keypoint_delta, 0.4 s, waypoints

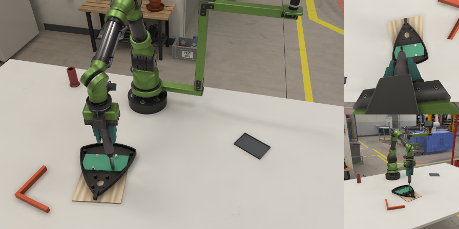R -203 695 670, 0 100 0, -100 0 4, 35. Camera 878, 0 67 74, 100 0 0

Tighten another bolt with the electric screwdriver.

R500508500466500505535500503
